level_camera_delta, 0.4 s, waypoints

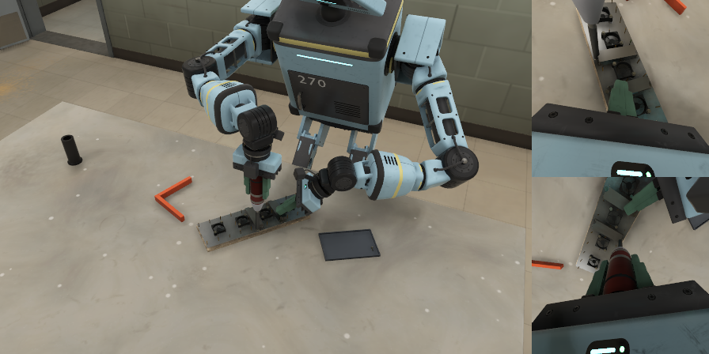R -25 765 866, -1 100 0, 91 1 -40, 36. L 40 878 915, -75 66 5, 7 0 100, 0. Base. Camera 921, 0 64 77, 100 0 0

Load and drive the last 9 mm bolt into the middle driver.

R500497499500500499490 L501505500500500499501 B500500500
